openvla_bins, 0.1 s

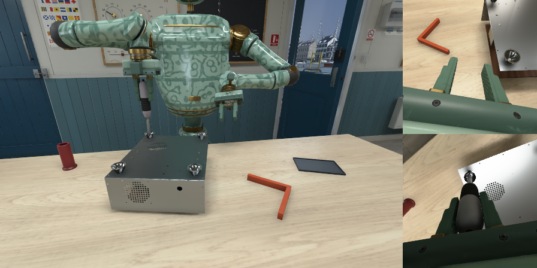R -195 -127 651, 1 94 35, 98 6 -18, 31. L 101 -64 710, -11 81 -58, -96 7 29, 40. Base. Camera 364, -1 -94 -35

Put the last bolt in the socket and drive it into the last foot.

128 121 125 128 128 128 1 128 128 128 128 128 128 92 128 128 128
